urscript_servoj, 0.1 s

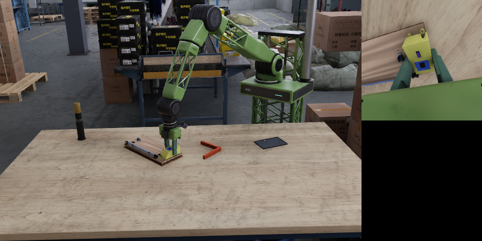R joints 3 57 93 0 30 4, 931 -45 38, -1 0 -100, 10 99 -1, 42. Torso joints 698. Base. Camera 2113 1073 845, -70 -62 -37, -65 76 -3
servoj([0.0517, 0.9955, 1.6230, -0.0006, 0.5227, 0.0618])
rq_move(153)
set_torso([0.698])
set_base([0.000, 0.000, 0.0000])

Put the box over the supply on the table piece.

servoj([0.0531, 0.9920, 1.6431, -0.0148, 0.4756, 0.0602])
rq_move(175)
